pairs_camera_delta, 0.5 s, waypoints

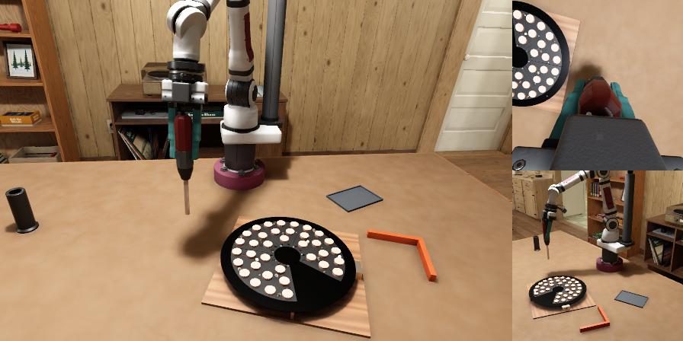R -144 -36 645, -7 97 21, -100 -7 1, 32. Camera 520, 4 -89 -46

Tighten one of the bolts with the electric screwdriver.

position x=+102 y=+29 z=+23 rotation rx=+0.9 ry=-15.7 rz=-8.7 grip=-12
